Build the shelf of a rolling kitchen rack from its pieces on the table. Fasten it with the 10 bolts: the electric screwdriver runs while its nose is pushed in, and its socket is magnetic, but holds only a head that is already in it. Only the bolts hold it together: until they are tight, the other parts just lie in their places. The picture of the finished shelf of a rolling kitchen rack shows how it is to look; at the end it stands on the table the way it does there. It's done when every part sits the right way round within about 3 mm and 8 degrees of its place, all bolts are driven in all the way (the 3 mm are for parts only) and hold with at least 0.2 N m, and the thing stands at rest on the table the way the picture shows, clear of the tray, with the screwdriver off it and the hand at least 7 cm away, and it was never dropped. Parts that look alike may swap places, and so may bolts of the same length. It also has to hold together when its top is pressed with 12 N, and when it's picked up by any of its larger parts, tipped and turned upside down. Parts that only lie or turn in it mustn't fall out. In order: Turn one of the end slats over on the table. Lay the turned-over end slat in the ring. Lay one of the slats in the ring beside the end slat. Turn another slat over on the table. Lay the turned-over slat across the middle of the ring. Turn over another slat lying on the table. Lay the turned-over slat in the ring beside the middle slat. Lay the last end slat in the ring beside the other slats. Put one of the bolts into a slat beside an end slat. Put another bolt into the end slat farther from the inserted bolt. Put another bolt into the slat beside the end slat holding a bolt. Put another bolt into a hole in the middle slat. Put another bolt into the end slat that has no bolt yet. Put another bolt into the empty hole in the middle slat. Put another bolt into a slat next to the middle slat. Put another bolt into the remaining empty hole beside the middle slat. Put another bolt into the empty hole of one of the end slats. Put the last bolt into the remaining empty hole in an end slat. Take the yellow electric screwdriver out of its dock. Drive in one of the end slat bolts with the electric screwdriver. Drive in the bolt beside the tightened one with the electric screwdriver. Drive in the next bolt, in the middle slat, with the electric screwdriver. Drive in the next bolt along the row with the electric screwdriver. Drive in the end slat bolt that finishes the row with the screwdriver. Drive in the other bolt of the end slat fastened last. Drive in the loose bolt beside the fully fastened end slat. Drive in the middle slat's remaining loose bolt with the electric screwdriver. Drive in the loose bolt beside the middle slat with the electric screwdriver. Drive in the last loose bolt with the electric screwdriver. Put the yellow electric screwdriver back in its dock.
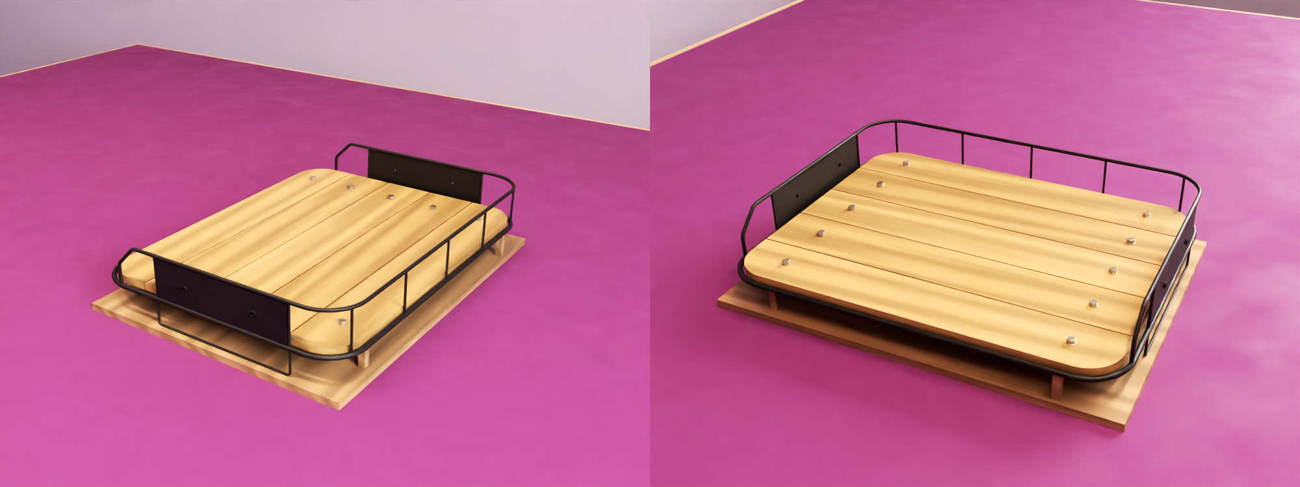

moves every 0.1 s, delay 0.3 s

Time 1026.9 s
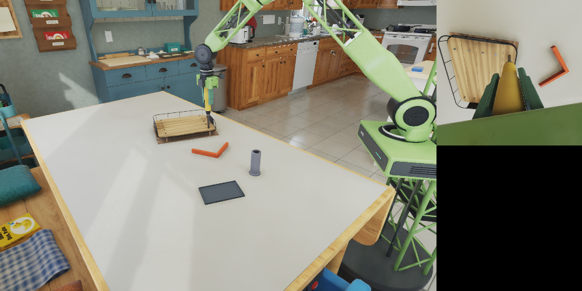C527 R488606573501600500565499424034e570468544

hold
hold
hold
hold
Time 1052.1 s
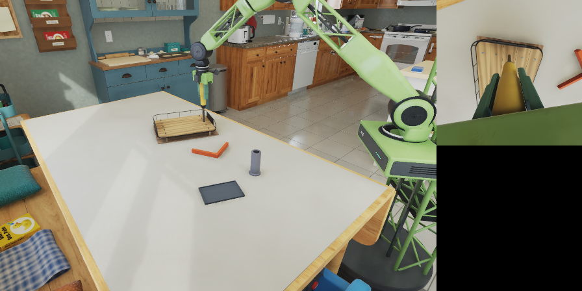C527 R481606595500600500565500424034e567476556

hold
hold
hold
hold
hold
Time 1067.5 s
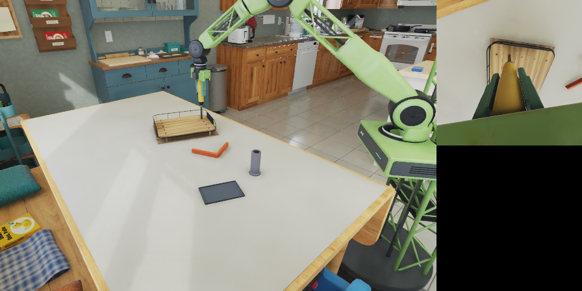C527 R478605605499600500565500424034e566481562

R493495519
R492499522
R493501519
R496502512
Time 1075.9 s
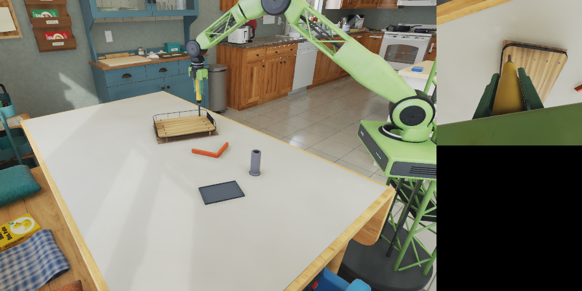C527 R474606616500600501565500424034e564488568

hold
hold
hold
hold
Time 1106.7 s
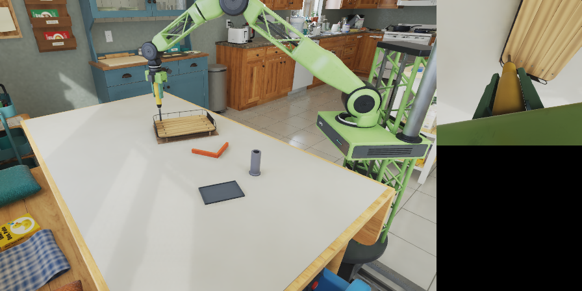C527 R421606599500600500583500444034e519488573

hold
hold
hold
hold
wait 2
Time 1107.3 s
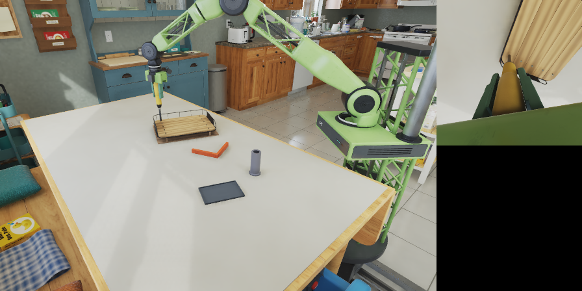C527 R421606599500600500583500444034e519488573

hold
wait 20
R499506500
R499504500
R500501499
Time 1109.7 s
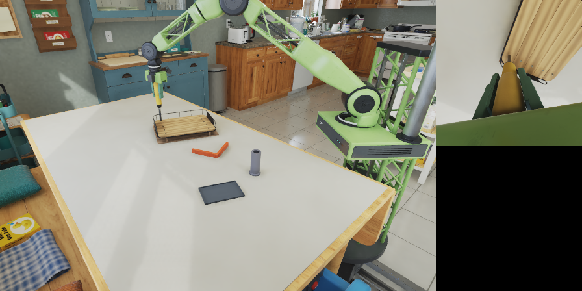C527 R421606599500600500583500444034e519488573

R500496499
R500492499
R500490499
R501487495
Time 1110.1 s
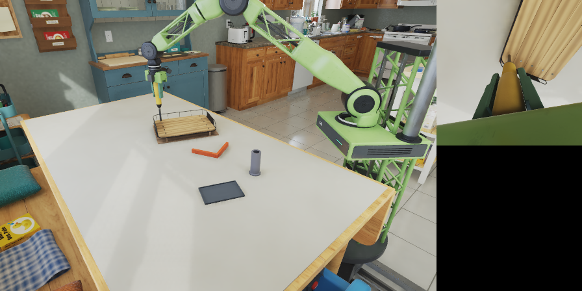C527 R421605599500600501583500444034e519488573

R503491488
R506497480
R508500477
R508500481
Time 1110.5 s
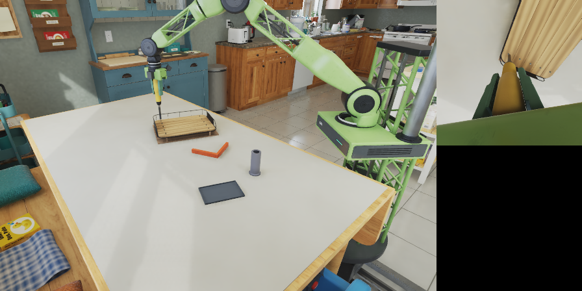C527 R422601596500600500583500444034e521485571

R504501489
R501501496
R500502499
hold
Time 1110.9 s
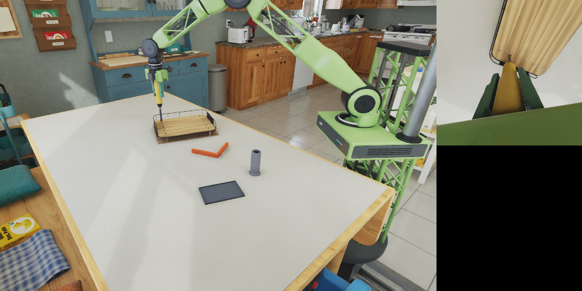C527 R424602589500600501583500444034e522482567

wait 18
R501499499
hold
hold
hold
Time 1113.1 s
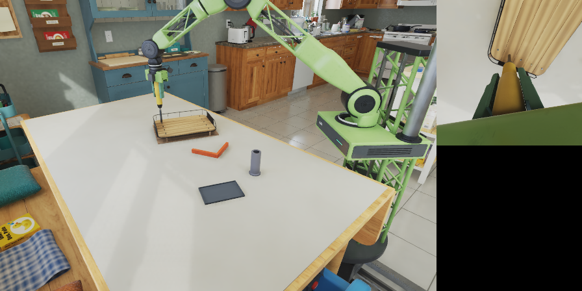C527 R424602588500600500583500444034e522482566

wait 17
R500501500
R500504500
R500505500
R500505500
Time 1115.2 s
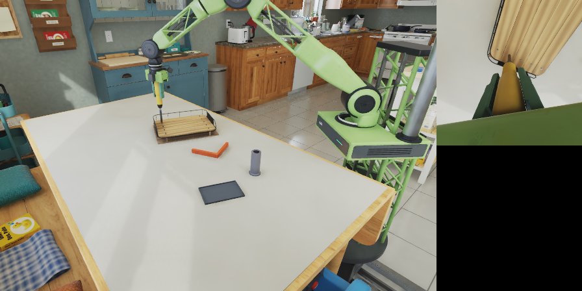C527 R425603588500600500583500444034e522482566

R500506500
R500506500
hold
R500505500
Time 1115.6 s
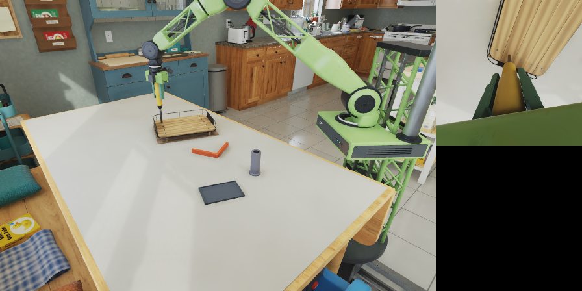C527 R425604588500600500583500444034e522483566

R500505500
R500505500
hold
R500505500
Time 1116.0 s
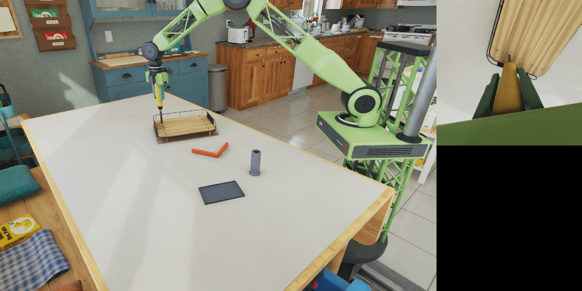C527 R425605588500600500583500444034e522483566

hold
R500506500
hold
hold
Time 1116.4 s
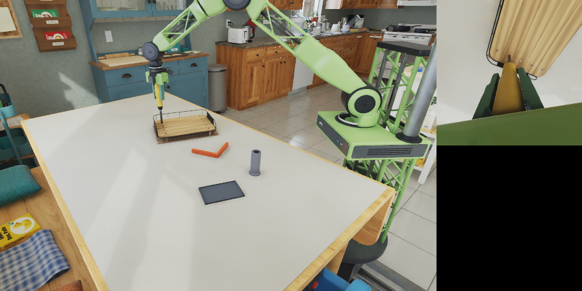C527 R425605588500600500583500444034e521483567

hold
R499506500
hold
R500507500
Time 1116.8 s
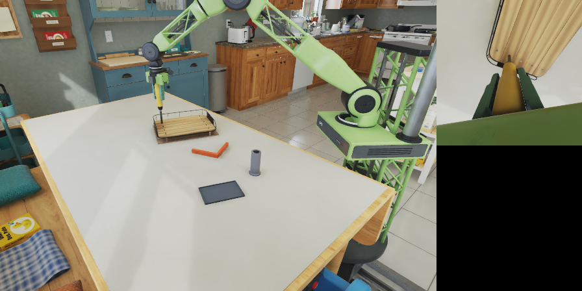C527 R425605588500600500583500444034e521483567

hold
hold
hold
hold
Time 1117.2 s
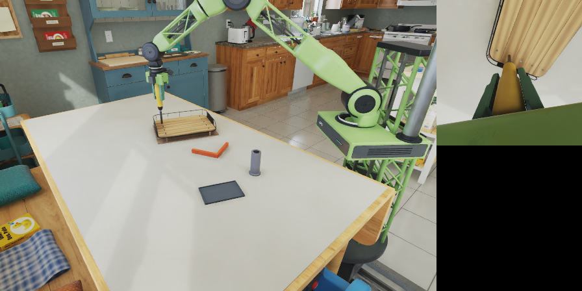C527 R425605588500600500583500444034e521483567

hold
hold
hold
hold
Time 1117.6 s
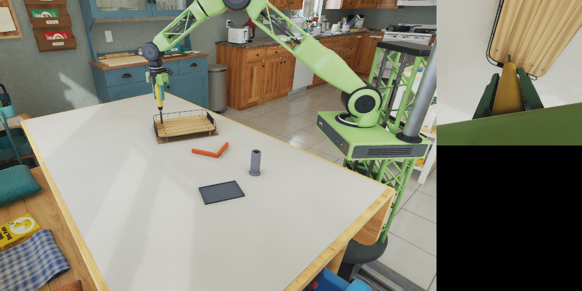C527 R425605588500600500583500444034e521483567

hold
hold
hold
R500506500
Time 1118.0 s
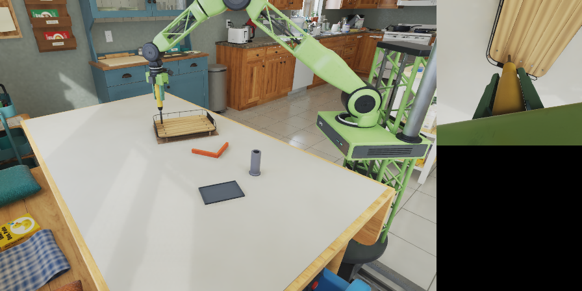C527 R425606588500600500583500444034e521483567

hold
hold
R499507500
hold
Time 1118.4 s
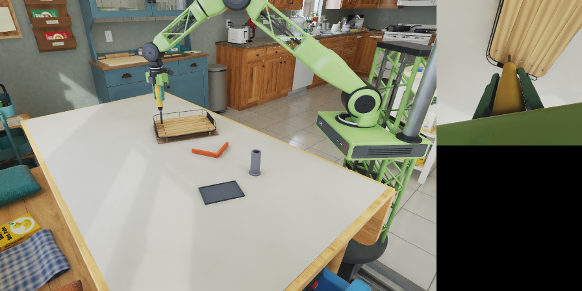C527 R425606588500600500583500444034e521483567

R500506500
hold
hold
hold
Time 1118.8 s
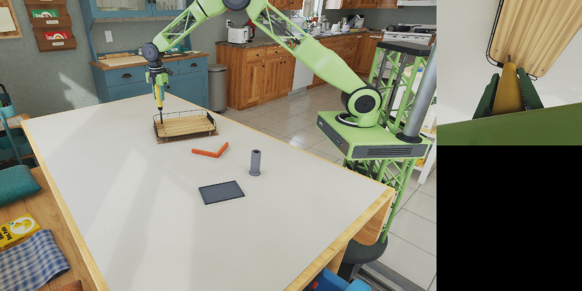C527 R425606588500600500583500444034e521484567

R500507499
hold
R500506500
hold
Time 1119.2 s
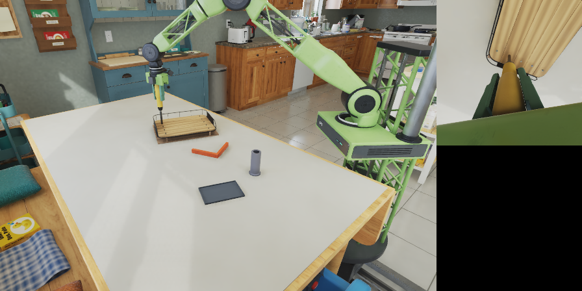C527 R425606588500600500583500444034e521484567

R500507500
hold
hold
hold
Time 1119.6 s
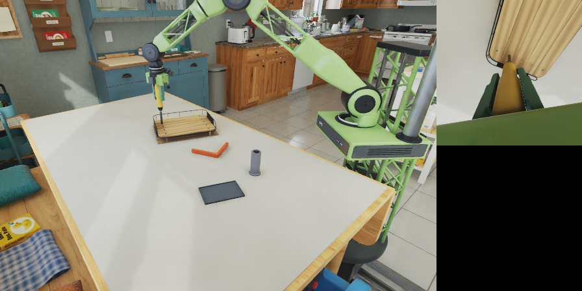C527 R425606588500600500583500444034e521484567

hold
hold
hold
hold
